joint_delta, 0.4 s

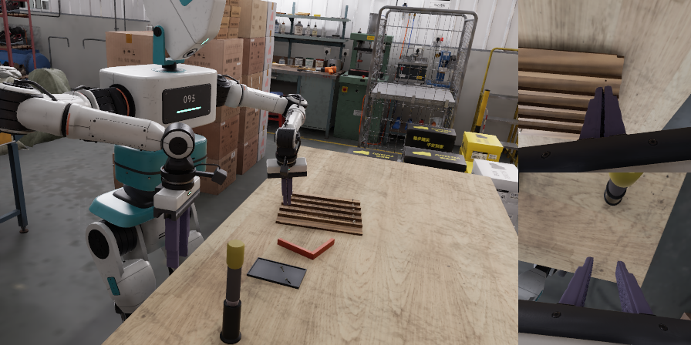R joints 119 64 -123 110 -80 80 22, 420 -331 178, 0 0 -100, 34 -94 0, 38. L joints 71 56 -89 123 70 -102 13, 342 295 76, -6 31 -95, -82 -55 -12, 2. Torso joints 356. Base. Camera 982 -924 678, -50 80 -35, 83 55 7

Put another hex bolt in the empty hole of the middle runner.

L500519461469499438366498 B500500500
